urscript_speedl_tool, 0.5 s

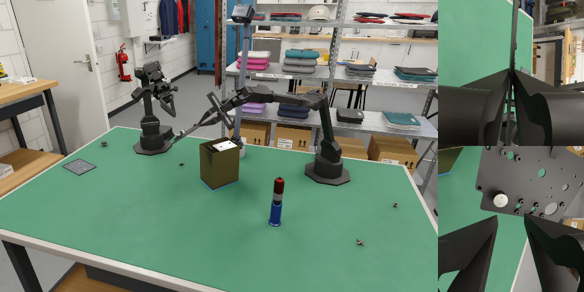R -175 386 1029, 43 74 -51, 15 -62 -77, 24. L -67 401 962, -84 54 -10, -54 -81 22, 2. Camera 1507, 0 45 89, 100 0 0

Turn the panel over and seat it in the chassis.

speedl(in_tool([-0.001, 0.042, 0.019, -0.60, -0.29, 0.67]), a=5) # right
rq_move(162) # right
speedl(in_tool([0.073, -0.079, 0.044, -0.14, -0.24, -0.88]), a=5) # left
rq_move(255) # left
